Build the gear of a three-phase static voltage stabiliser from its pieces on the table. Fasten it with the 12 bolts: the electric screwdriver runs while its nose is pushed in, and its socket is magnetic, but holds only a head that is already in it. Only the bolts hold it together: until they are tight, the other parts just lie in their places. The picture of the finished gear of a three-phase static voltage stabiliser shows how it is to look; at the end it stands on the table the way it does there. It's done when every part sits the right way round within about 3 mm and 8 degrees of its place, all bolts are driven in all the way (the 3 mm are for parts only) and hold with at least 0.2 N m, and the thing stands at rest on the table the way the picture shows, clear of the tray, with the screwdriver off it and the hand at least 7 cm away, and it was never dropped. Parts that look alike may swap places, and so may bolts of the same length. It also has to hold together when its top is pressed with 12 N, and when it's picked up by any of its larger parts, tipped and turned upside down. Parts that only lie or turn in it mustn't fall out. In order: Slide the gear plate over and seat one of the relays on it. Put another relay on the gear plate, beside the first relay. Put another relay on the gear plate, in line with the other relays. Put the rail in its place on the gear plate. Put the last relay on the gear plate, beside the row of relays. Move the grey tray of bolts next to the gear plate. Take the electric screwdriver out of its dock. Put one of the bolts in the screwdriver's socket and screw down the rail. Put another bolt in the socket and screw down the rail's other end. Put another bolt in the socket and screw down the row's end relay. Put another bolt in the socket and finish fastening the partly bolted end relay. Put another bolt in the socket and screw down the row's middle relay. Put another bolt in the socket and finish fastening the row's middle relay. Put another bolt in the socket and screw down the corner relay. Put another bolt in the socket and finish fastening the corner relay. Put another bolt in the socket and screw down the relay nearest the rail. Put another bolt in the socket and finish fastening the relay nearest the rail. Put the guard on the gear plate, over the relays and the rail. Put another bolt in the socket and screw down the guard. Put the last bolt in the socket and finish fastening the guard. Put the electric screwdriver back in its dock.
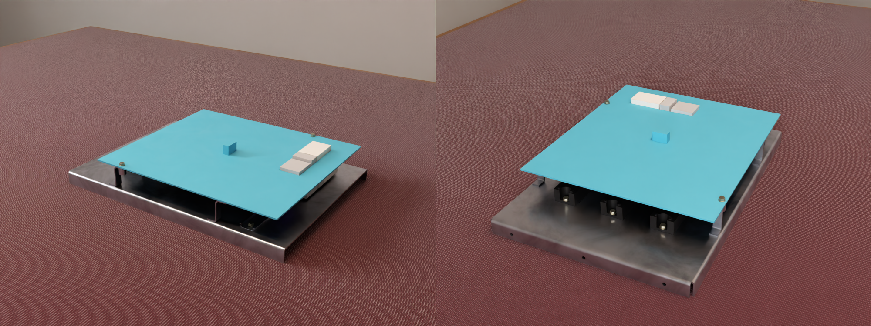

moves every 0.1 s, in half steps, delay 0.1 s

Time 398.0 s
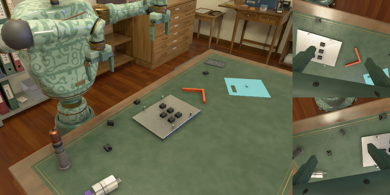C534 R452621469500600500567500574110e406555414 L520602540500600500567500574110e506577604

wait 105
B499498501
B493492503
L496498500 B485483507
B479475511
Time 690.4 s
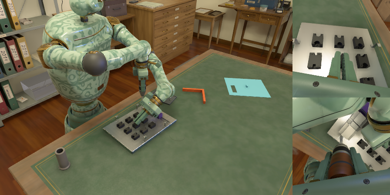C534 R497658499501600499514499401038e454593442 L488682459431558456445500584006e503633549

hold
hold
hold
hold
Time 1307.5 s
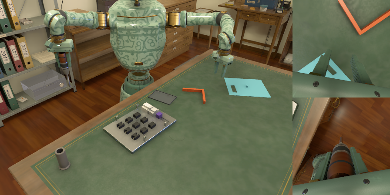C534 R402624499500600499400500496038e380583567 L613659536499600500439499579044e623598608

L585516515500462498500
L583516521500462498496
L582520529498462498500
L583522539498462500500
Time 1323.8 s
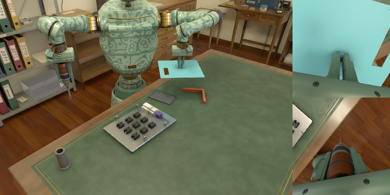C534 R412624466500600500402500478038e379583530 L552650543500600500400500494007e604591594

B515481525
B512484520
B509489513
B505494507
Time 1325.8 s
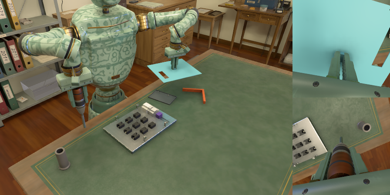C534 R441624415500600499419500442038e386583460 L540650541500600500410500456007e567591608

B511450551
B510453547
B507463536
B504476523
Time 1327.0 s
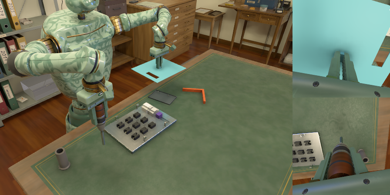C534 R465624395500600500442500418038e398583419 L518650545500600500429500429007e522591617

B499465536
B499477524
B499490510
hold
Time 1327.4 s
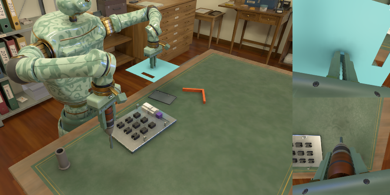C534 R471624392500600500448500414038e402583412 L512650546500600500435500424007e511591619

hold
hold
hold
hold
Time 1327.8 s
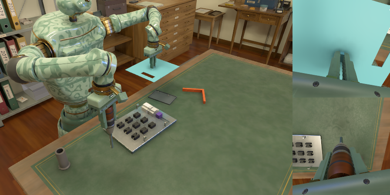C534 R470624392500600500448500414038e402583411 L512650546500600500435500424007e511591618

hold
hold
hold
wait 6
R507496513
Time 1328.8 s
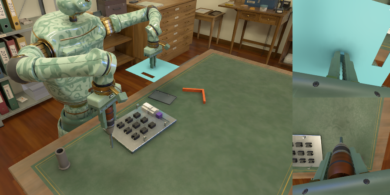C534 R470624392500600499448500414038e402583412 L512650546500600500435500424007e511591618

R518494526
R535494543
R548496558
R544494552
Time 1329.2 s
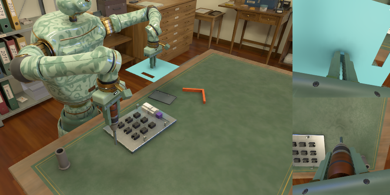C534 R476624399500600499448500414038e408582414 L512650546500600500435500424007e511591618

R531492537
R514494521
R503496508
hold
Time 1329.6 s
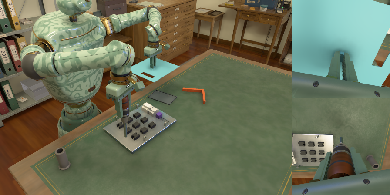C534 R482623406500600499448500414038e412582416 L512650546500600500435500424007e511591618

hold
hold
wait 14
L498498500500502500500
L499500492500510500500
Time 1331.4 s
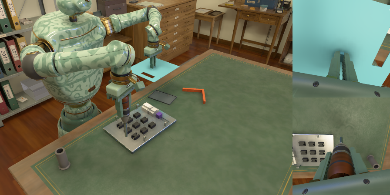C534 R483623406500600500448500414038e412582416 L512650546500600500434500424007e511591618

L497502482500522500500
L495506467500540500500
L492510453500554500500
L488510445498562500500
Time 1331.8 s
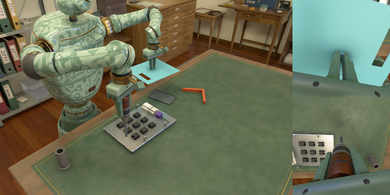C534 R483623406500600499448500414038e412582416 L511652539499600501416500446007e514590610

L488508445498566500500
L488508445498568500500
L488512445498566500500
L489514443498566500500
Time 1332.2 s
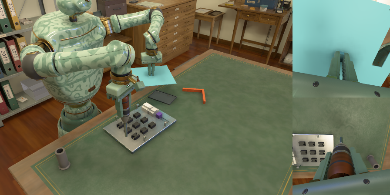C534 R483623406500600499448500414038e412582416 L508655526499600500400499496007e516589597

L488512445500568500500
L488510445500568500500
L490510447498566500500
L492510445498566500500
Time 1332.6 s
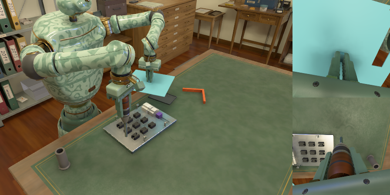C534 R483623405500600499448500414038e412582416 L506658514499600501411499546007e517588584

L492510445498566500500
L488510445498568498500
L486510445498568498500
L489508443500566500500
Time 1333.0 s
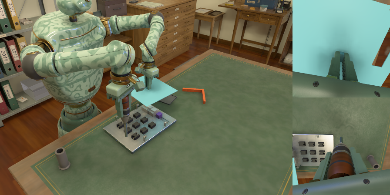C534 R483623405500600499448500414038e412582416 L504661501500600500447500585007e515589570

L489508441500566500500
L489508441498568500500
L489506443498568500500
L489506443498568500500
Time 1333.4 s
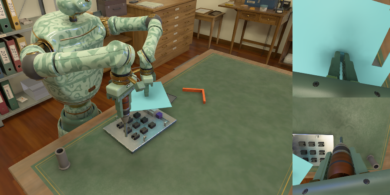C534 R483623405500600499448500414038e412582416 L501663488499600500496500600007e511589557

L486508445500568500500
L486510445500566498500
L486512447498566498500
L490514451498562500500
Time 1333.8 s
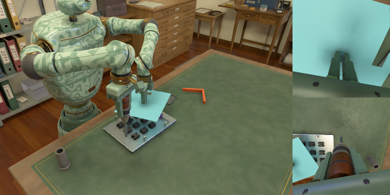C534 R483623405500600499448500414038e412582416 L499665475500600500546500589007e505592545

L493520457498554500500
L494532471498536500500
L497540486500520500500
L498532496500508498500
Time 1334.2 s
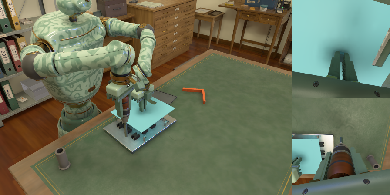C534 R483623405500600500448500414038e412582416 L497672468499600500570500571007e501597537

L500520500
L498508502
hold
hold
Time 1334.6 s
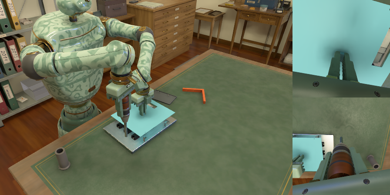C534 R483623405500600500448500414038e412582416 L498675468500600500571500571007e500599537

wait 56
L500500500498500502500
L500500500496500504500
L500500500496500506500
L500498500495500508500
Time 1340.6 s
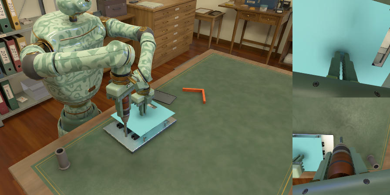C534 R483623405500600500448500414038e412582416 L498676468497600498571503570007e501600538

L500498502496500506500
L500498502496502504500
L500502500
L500506500
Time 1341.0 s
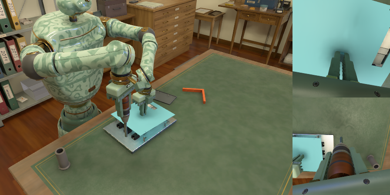C534 R483623406500600500448500414038e412582416 L498676468494600495571508570007e503601540

L498506500
L498504500
hold
L498500502
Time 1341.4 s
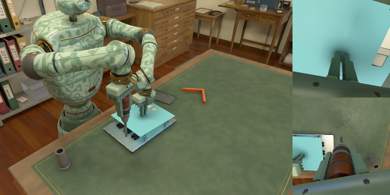C534 R483623405500600500448500414038e412582416 L498678468494600495571508570007e502602539

L498498500
L498498500
L496498500
L494498500
L496496498
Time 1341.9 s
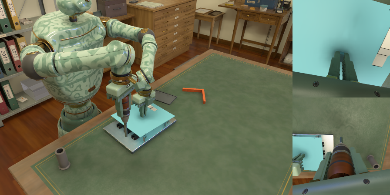C534 R483623406500600500448500414038e412582416 L498678468494600496571507570007e502602539

L498496498
L500496498
L500498498
L502500500
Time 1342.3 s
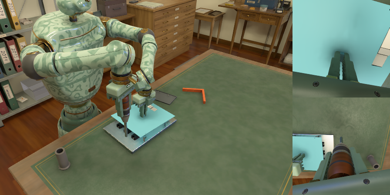C534 R483623406500600499448500414038e412582416 L498678467494600496571507570007e502602539

hold
L502500500
hold
L500500498
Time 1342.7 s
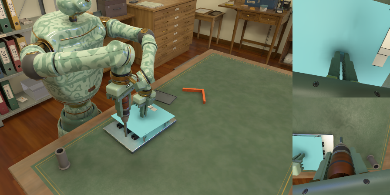C534 R482623406500600500448500414038e412582416 L498678467494600496571507570007e502602539

L498500498500500498500
L496500498
L496500498
L498502498500500498500
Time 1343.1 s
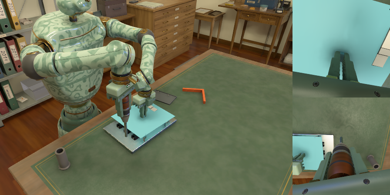C534 R483623406500600499448500414038e412582416 L498679467495600497571506570007e501602538

L498504498500500496500
L500504500502500496500
L500504500502500496500
L500506500502500494500
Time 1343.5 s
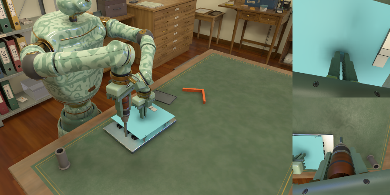C534 R483623405500600500448500414038e412582416 L498680467497600499571503571007e500603536

L500506500
L500502500500502498500
hold
hold
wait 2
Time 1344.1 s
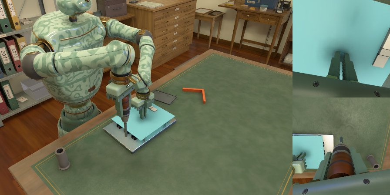C534 R482623406500600499448500414038e412582416 L498681467499600500571500571007e499603536

hold
hold
hold
L500502500500500500500
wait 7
L498500502500502500500
hold
hold
hold
L498500500
hold
hold
hold
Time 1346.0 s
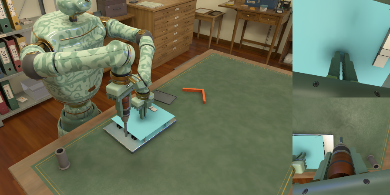C534 R483623406500600499448500414038e412582416 L498681467499600500571500570007e499602536

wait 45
L500500500500500500514
L500500500500500500511
hold
hold
